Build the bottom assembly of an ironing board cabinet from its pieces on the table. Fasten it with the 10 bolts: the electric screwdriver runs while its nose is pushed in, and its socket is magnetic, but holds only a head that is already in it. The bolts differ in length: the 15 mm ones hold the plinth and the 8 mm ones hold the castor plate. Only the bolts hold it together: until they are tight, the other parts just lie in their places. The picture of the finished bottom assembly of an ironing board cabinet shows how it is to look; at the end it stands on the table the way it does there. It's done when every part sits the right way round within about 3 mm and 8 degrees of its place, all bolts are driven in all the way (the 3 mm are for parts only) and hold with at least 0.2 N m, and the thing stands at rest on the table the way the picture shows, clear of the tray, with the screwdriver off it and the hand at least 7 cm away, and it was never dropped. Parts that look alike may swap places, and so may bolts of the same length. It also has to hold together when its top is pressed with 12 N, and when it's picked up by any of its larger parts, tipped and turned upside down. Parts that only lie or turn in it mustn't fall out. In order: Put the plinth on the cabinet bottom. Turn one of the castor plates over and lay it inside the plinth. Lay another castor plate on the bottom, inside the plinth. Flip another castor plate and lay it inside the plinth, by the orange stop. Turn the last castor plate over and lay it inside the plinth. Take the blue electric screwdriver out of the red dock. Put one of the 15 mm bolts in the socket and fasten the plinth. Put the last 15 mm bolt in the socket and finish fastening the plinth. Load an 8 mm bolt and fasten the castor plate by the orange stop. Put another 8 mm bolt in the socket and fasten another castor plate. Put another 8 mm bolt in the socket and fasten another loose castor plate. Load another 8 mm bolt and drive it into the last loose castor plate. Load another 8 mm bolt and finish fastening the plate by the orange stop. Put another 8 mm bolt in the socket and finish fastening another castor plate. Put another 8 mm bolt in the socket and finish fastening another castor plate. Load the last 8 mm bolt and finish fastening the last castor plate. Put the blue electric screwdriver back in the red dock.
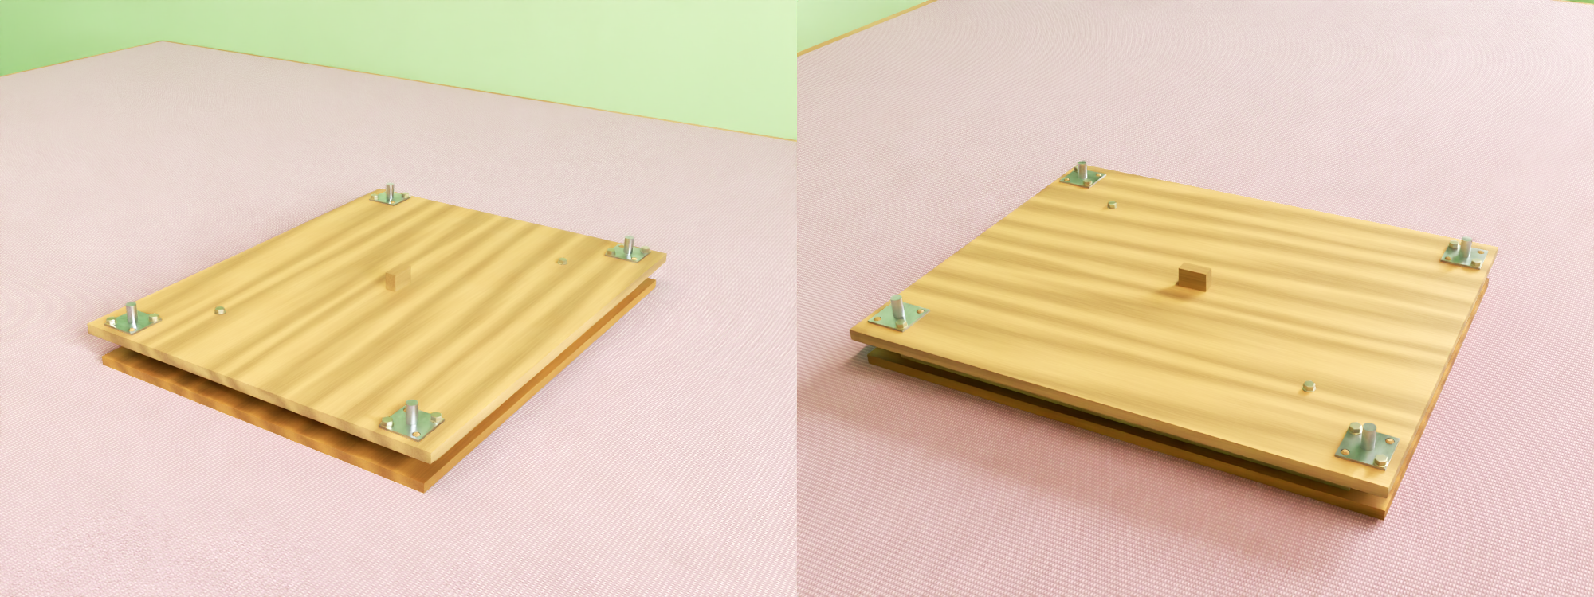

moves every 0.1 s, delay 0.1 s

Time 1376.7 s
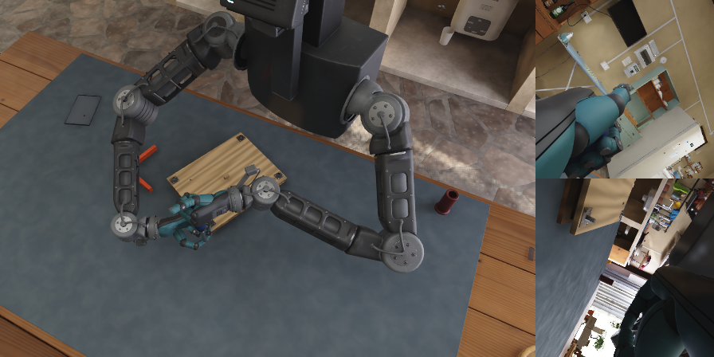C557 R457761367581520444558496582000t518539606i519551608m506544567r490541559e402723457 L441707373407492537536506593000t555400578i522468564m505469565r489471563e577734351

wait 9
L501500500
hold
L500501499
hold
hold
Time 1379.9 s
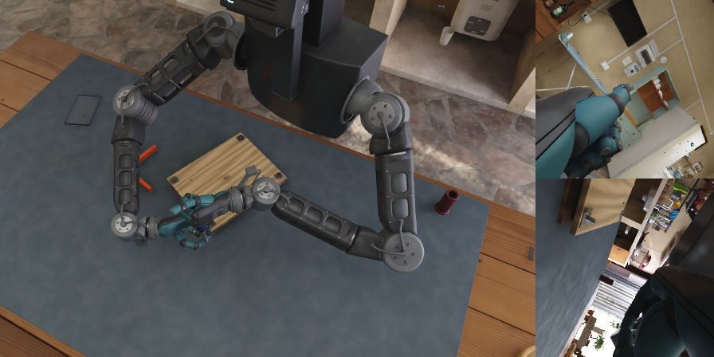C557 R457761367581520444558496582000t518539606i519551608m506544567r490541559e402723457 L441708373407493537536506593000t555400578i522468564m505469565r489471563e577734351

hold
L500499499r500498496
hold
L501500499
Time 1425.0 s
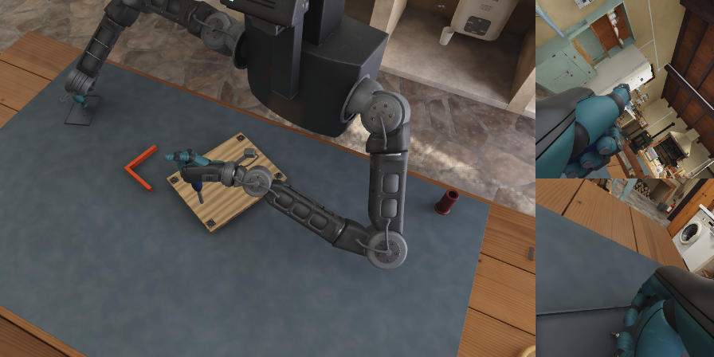C557 R320790520498600502431497572002t517534606i518560608m506544574r490540566e401686537 L441707408436492576576507565000t555400578i522467563m505469564r489471562e570739355

R498506499
R499504499
hold
hold
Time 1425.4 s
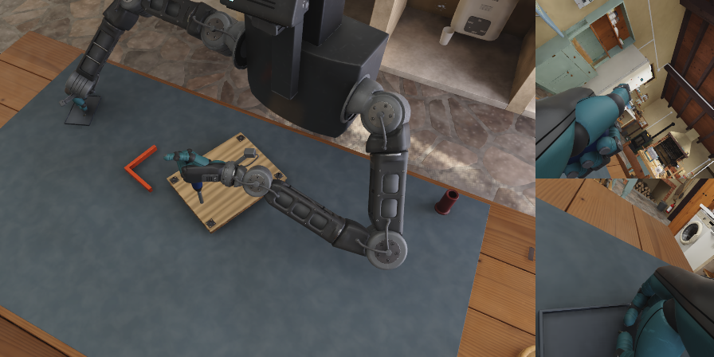C557 R319793520498600502431497573002t517534606i518560608m506544574r490540566e400688535 L441707409436492576576507565000t555400578i522467563m505469564r489471562e570739355

hold
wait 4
R499501500
hold
R500501500
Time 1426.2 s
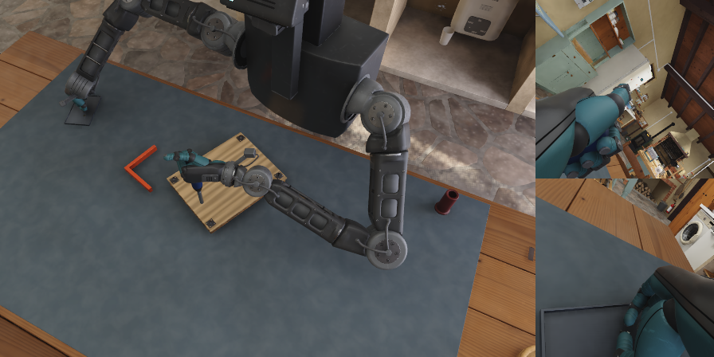C557 R319793520498600502431497572002t517534606i518560608m506544574r490540566e400688535 L441707408436492576576507565000t555400578i522467563m505469564r489471562e570739355

R501501500
hold
R500501500
hold
Ri499501500
hold
Rt500499501
hold
hold
Ri500500501
Rt501499501
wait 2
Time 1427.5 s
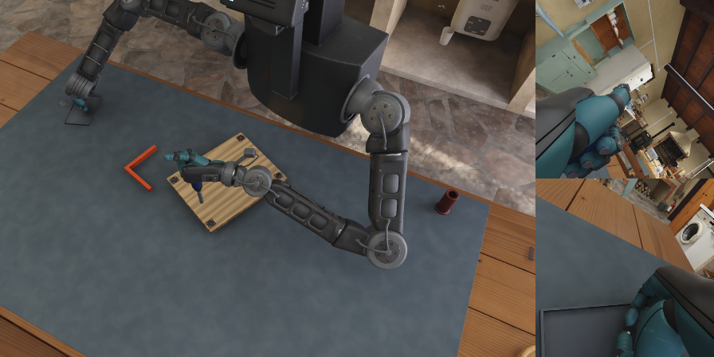C557 R319794520498600502431497572003t518534606i518560608m506544574r490540566e400688535 L440707409436492576576507565000t555400578i522467563m505469564r489471562e570739355

Rt500504500i500495500
hold
Rt500504500i501495500
Ri501495500
R500500500
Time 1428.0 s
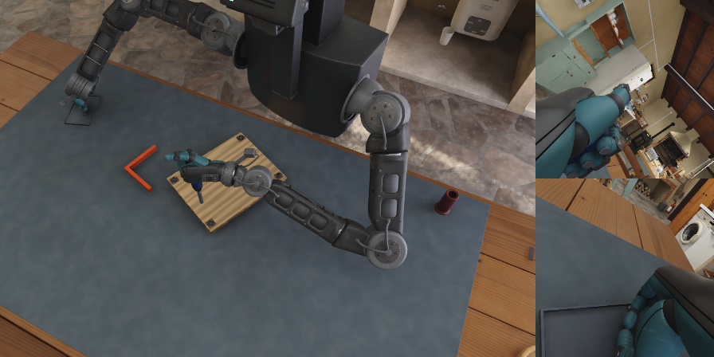C557 R319794520497600502431497572000t518538606i519555608m506544574r490540566e400688535 L440707409436492576576507565000t555400578i522467563m505469564r489471562e570739355

Rt500502500i500497500
R500501500t500503500
Rt500501500
Rt500501499i500498499m500500499r500500499
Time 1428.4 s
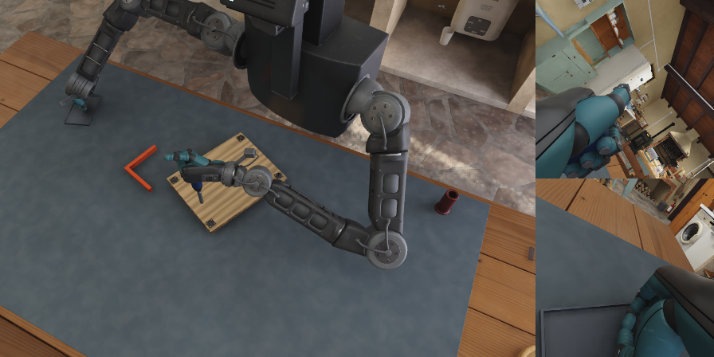C557 R319794520497600502431497572000t518539607i519552608m506544574r490540566e400688535 L441707408436492576576507565000t555400578i522467563m505469564r489471562e570739355

Ri500497498m500500497r500500497
R500500500t500502498i501497498
Rm500500497r500500497
Rm500500497r500500497
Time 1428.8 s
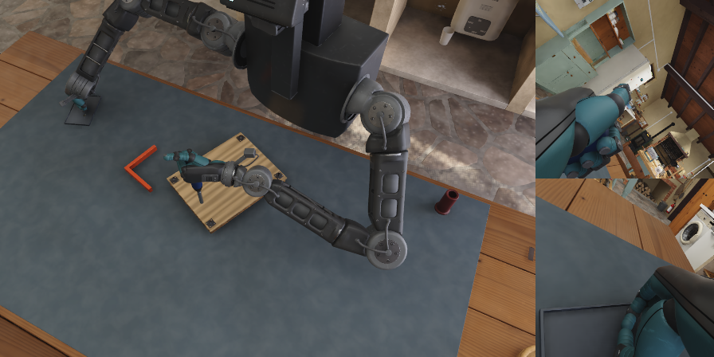C557 R319794520498600502431497572000t518538606i519551608m507544571r490540563e400688535 L441707408436492576576507565000t555400578i522467563m505469564r489471562e570739355

Rt500502499m500500497
Rr500501498
Rm500500498
hold
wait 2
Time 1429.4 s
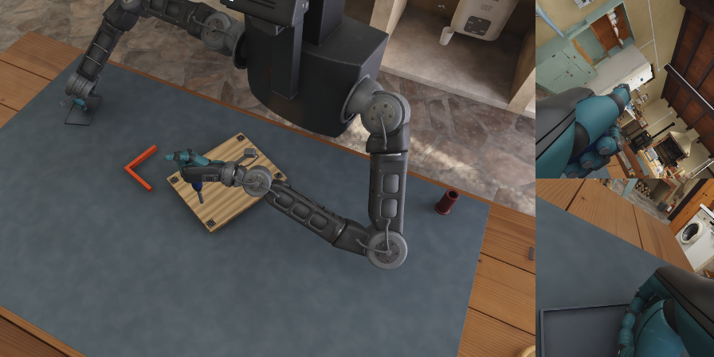C557 R319794520498600502431497572000t518538606i520551608m507544567r490541560e400688535 L441707408436492576576507565000t555400578i522467563m505469564r489471562e570739355

R500499500
R500497500
R500494500
R500491500
R500489500
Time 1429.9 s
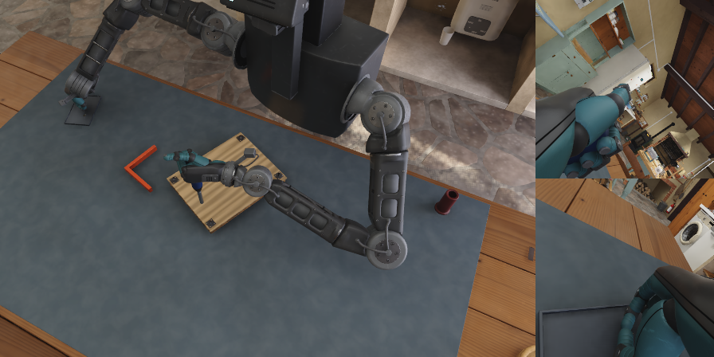C557 R319792520498600502431497572000t518538606i520551608m507544567r490541560e400687535 L441707408436492576576507565000t555400578i522467563m505469564r489471562e570739355

R500487500
R500489500
hold
hold
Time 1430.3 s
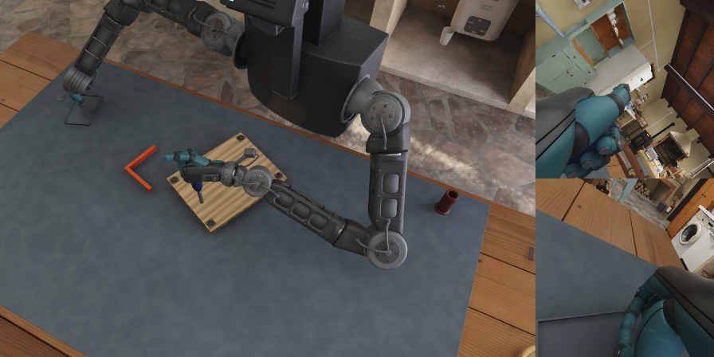C557 R319787520498600502431497572000t518538606i520551608m507544567r490541560e401685537 L441707409436492576576507565000t555400578i522467563m505469564r489471562e570739355

hold
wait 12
Rt501502500
hold
hold
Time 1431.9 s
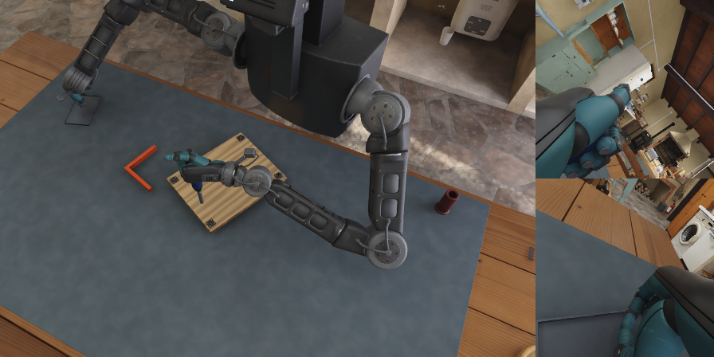C557 R319788520498600502431497572000t518539606i520551608m507544567r490541560e401685537 L441707408436492576576507565000t555400578i522467563m505469564r489471562e570739355

Rt500502499
hold
hold
hold
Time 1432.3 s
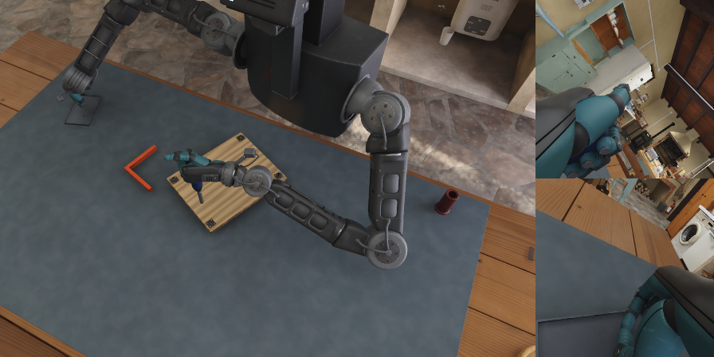C557 R319788520498600502431497572000t518539606i520551608m507544567r490541560e401685537 L441707408436492576576507565000t555400578i522467563m505469564r489471562e570739355

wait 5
R503500495499501498500
R509499488498503496500
R516498479496506493500
R523498470495509490500
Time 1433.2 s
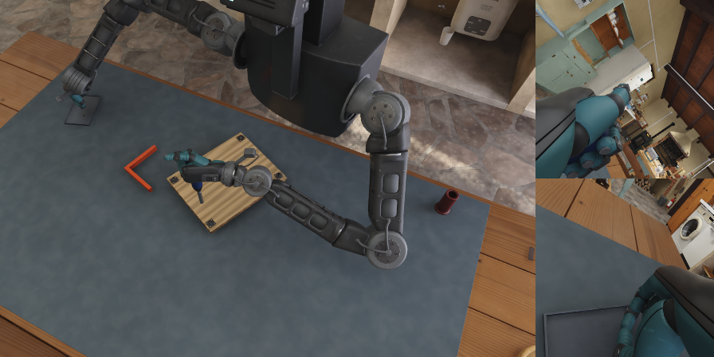C557 R322787516501600500433501574000t518539606i520551608m507544567r490541560e401685537 L441707409436492576576507565000t555400578i522467563m505469564r489471562e570739355

R528498464494510488500
R531499461493511486500
R532499460493511485500
R533498460494510485500
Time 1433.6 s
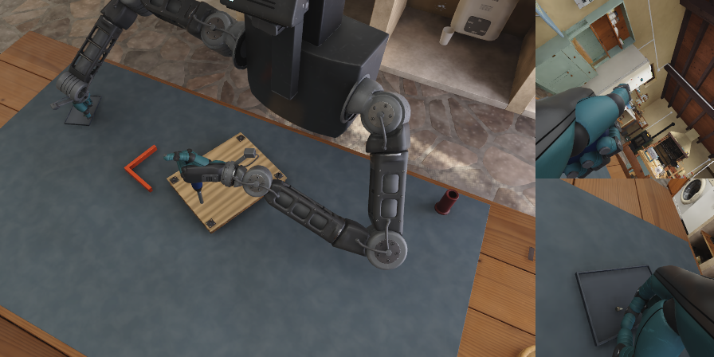C557 R334786501518598490447518583000t518539606i520551608m507544567r490541560e400686536 L441707408436492576576507565000t555400578i522467563m505469564r489471562e570739355

R533497460494510485500
R533497460495510485500
R533497460495509485500
R534497461495509485500
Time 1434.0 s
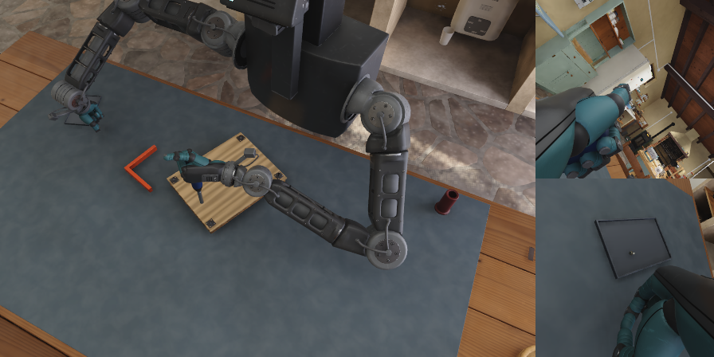C557 R349785484535591479464534587000t518539606i520551608m507544567r490541560e398689532 L441707409436492576576507565000t555400578i522467563m505469564r489471562e570739355

R535498462496508485500
R535498463497508485500
R535498462497508485500
R535497462498508485500
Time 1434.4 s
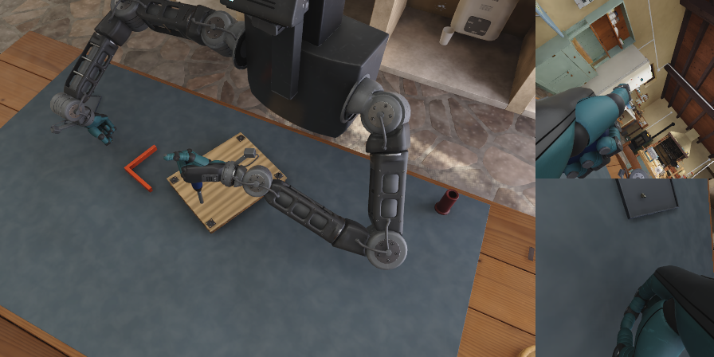C557 R364783468550581469483545588000t518539606i520551608m507544567r490541560e395693527 L441707409436492576576507565000t555400578i522467563m505469564r489471562e570739355

R535497462498507485500
R536497462499507485500e493509481
R537497463500507485500
R537495463500506486500
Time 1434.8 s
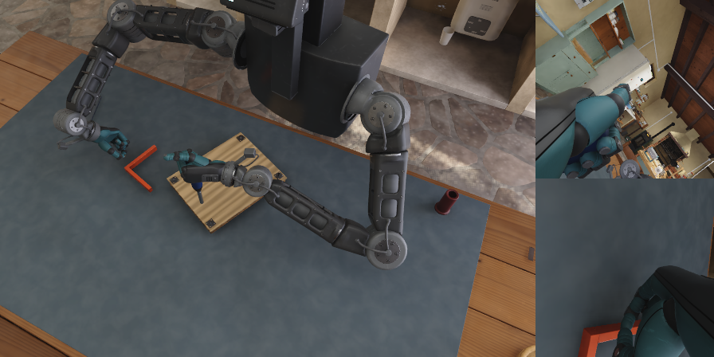C557 R380782452562568461502548588000t518539606i520551608m507544567r490541560e392697520 L441707409436492576576507565000t555400578i522467563m505469564r489471562e570740355

R537495464501506485500
R537495464502505485500
R536494464503505486500
R537493464503504486500
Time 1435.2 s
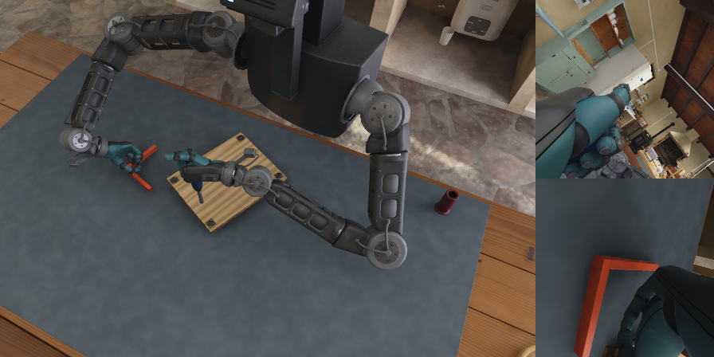C557 R395779436572555457519543588000t518539606i520551608m507544567r490541560e390702511 L441707409436492576576507565000t555400578i522467563m505469564r489471562e570740355

R537492465504504486500
R536491464505503486500
R536490464506502486500
R537489464506501486500
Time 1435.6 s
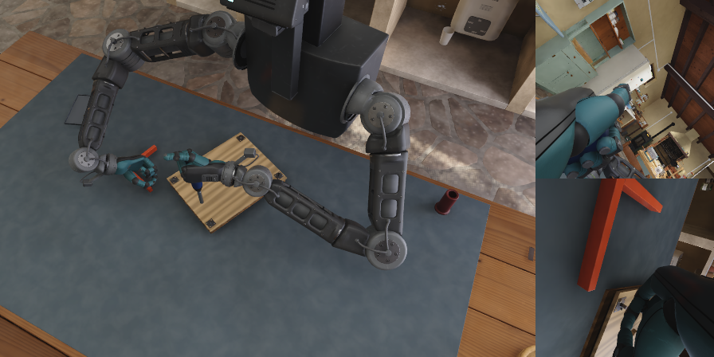C557 R411775422579543457531533589000t518539606i520551607m507544567r490541560e389709500 L441707409436492576576507565000t555400578i522467563m505469564r489471562e570740355

R538489465507501487500
R539489465507501488500
R540489465508500488500e508512464
R539489465508499488500
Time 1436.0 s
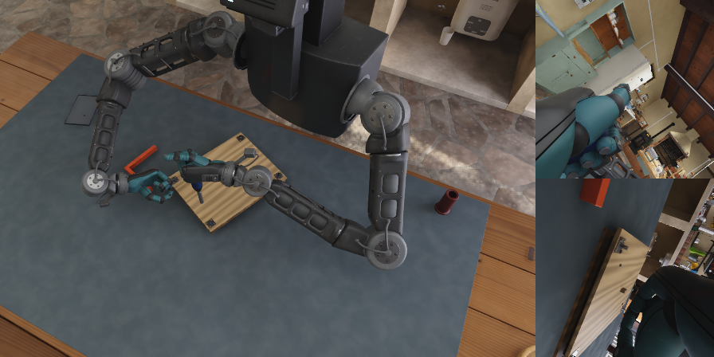C557 R427770407586532460537517592000t518539606i520551607m507544567r490541560e391716486 L441707409436492576576507565000t555400578i522467563m505469564r489471562e570740355

R537489467508499488500
R534490471508499490500
R529490480506499492500
R522490490503499495500
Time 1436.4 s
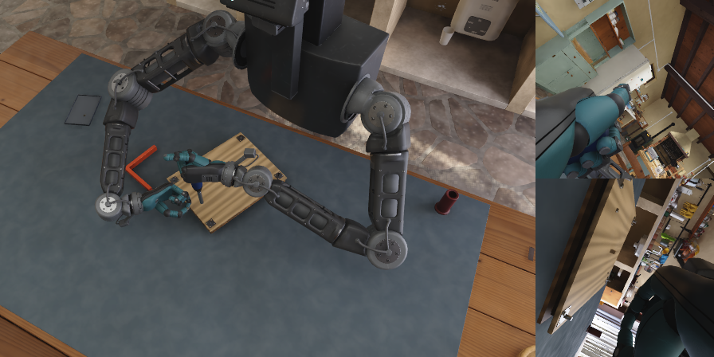C557 R442765394591523465536500593000t518539606i520551607m507544567r490541560e396721471 L441707408436492576576507565000t555400578i522467563m505469564r489471562e570739356

R516491498502500498500
R511492503
R507494503500500500500
R503497502
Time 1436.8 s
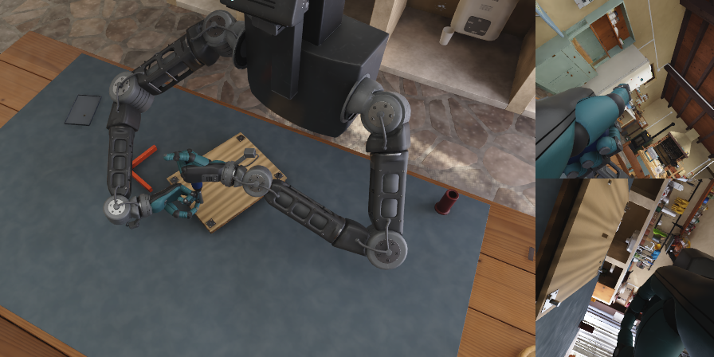C557 R449761393592521466536497593000t518539606i520551607m507544567r490541560e397722469 L441707409436492576576507565000t555400578i522467563m505469564r489471562e570739355

hold
hold
hold
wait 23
Ri500498499
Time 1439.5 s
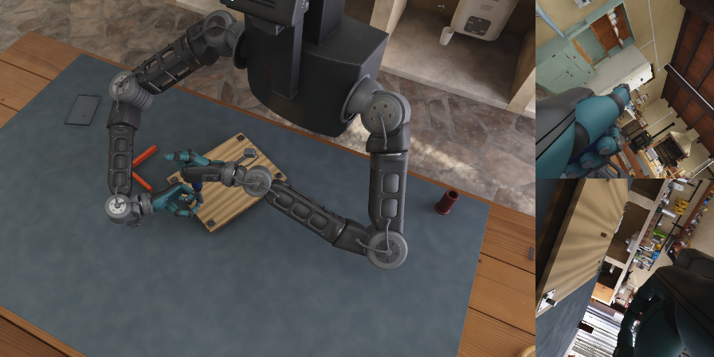C557 R449761394592521466535497594000t518539606i520551607m507544567r490541560e397722470 L441707408436492576576507565000t555400578i522467563m505469564r489471562e570739355

hold
hold
hold
hold
hold
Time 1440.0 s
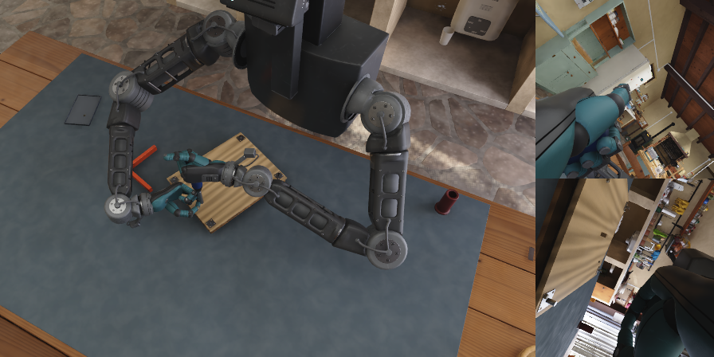C557 R449761394592521466535497594000t518539606i519551608m507544567r490541560e397722470 L441707408436492576576507565000t555400578i522467563m505469564r489471562e570739355

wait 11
L499499500499498500500
L498499498499493500500
L497499497499489500500
L497499497500487499500
L496498496500487499500
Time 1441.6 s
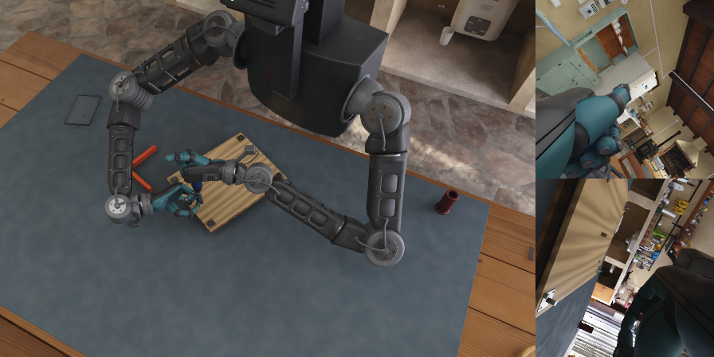C557 R449761394592521466535497594000t518539606i519551608m507544567r490541560e397722470 L440706407430492571570508571000t555400578i522467563m505469564r489471562e569744360

L496498495500487500500
L495499494500490500500
L494500494
L493501493
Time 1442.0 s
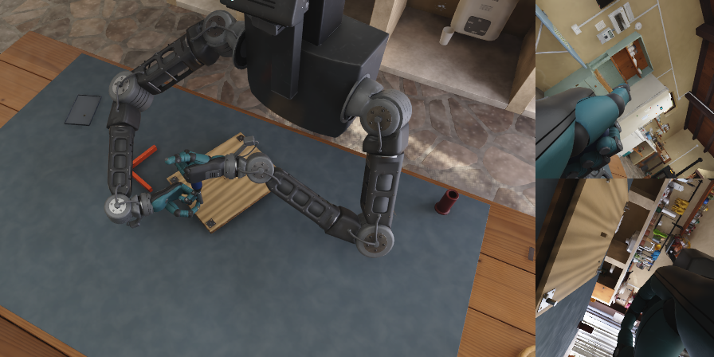C557 R449761394592521466535497594000t518539606i519551608m507544567r490541560e397722470 L438706405419492558557507582000t555400578i522467563m505469564r489471562e567752370

R500500499 L494502493499499500500
L496502496
L498501499e499498496
L499500500500500499500
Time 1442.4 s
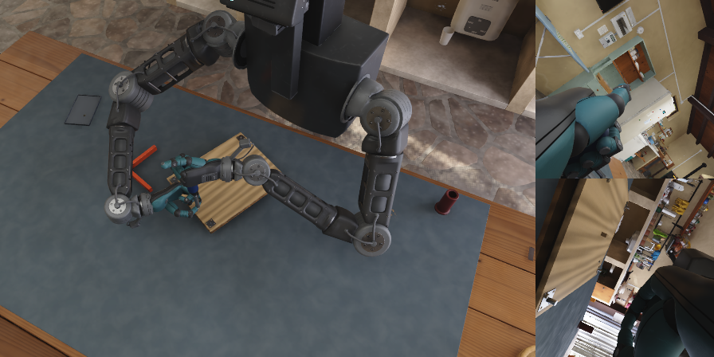C557 R449761394592521466535497594000t518539606i519551608m507544567r490541560e397722470 L435707403418492556556508583000t555400578i522467563m505469564r489471562e566753370

L500499499
hold
hold
L500500500
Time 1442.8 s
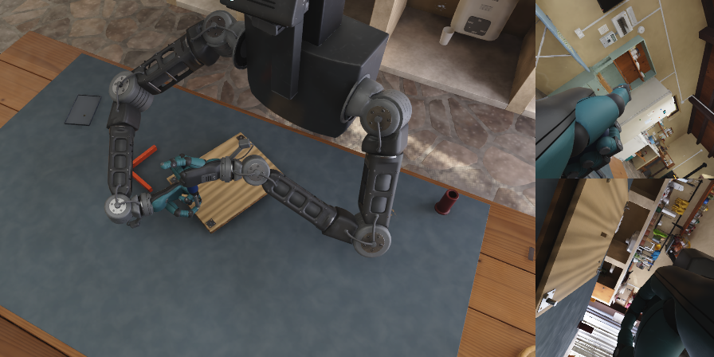C557 R449761394592521466535497594000t518539606i519551608m507544567r490541560e397722470 L435707402418492556556507583000t555400578i522467563m505469564r489471562e565752369

hold
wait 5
Rt500503498
hold
hold
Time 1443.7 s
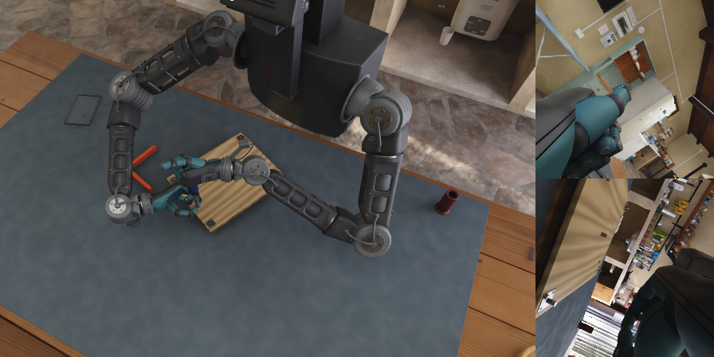C557 R449761394592521466535497594000t518539606i519551608m507544567r490541560e397722470 L435707402418492556556507583000t555400578i522467563m505469564r489471562e565752369

hold
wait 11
Rt500502499
hold
hold
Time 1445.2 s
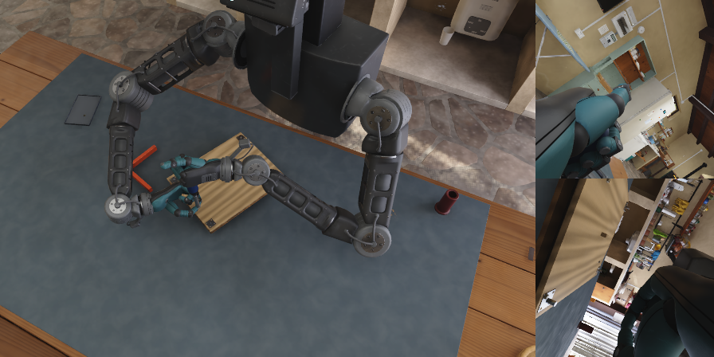C557 R449761394592521466535497594000t518539606i519551608m507544567r490541560e397722470 L435707402418492556556507583000t555400578i522467563m505469564r489471562e565752369

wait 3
Ri500497499
hold
L499500500
hold
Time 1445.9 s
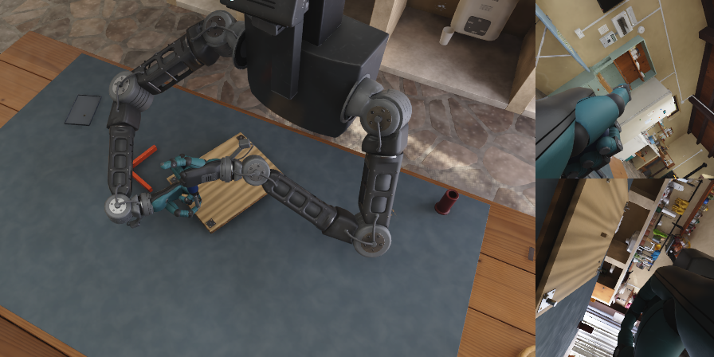C557 R449761394592521466535497594000t518538606i519551608m507544567r490541560e397722470 L435707402418492556556507583000t555400578i522467563m505469564r489471562e565752369

hold
L500500500
hold
L500501500
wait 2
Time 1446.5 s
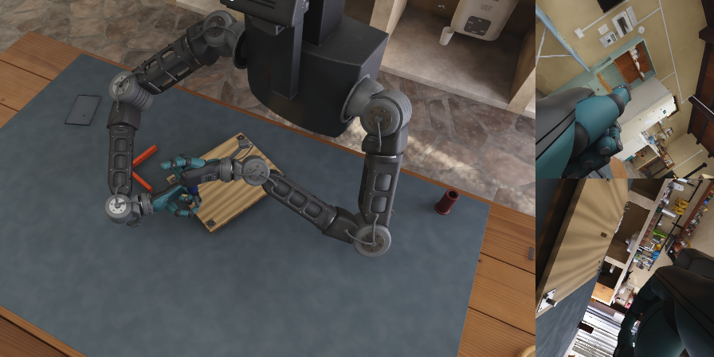C557 R449761394592521466535497594000t518538606i519551608m507544567r490541560e397722470 L435707403418492556556507583000t555400578i522467563m505469564r489471562e565752370

L500500499
hold
L500501500
hold
hold
